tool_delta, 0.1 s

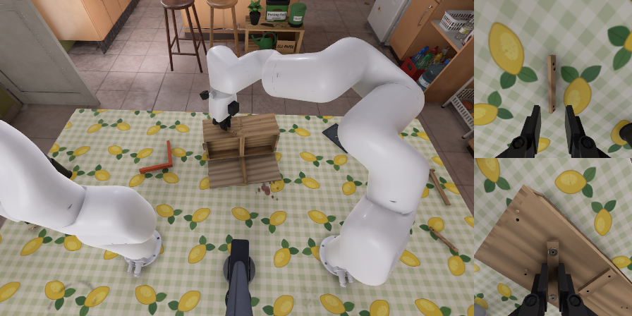R -45 615 565, 1 100 -1, 64 0 77, 12. L -682 725 262, 0 100 0, -58 0 81, 30. Camera 796, 0 83 55, 100 0 0

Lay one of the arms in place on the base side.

R499500502500500500495 L500500500
